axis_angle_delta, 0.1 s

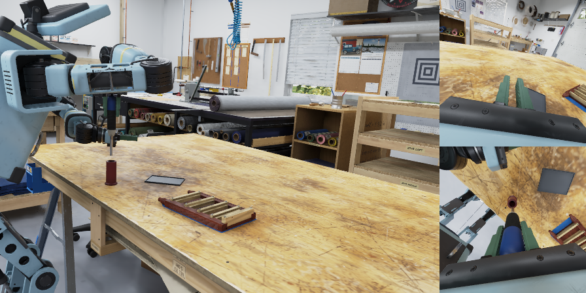R 332 -141 279, 0 0 -100, 87 -49 0, 32. L 497 -27 154, 87 -49 -7, -49 -87 2, 14. Base. Camera -308 -1434 447, 67 72 -19, 74 -67 6

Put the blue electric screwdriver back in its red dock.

right position: 0.0 0.1 -0.1; gripper: 0.0
left position: 0.0 0.0 0.0
base: 0.0 0.0 0.0
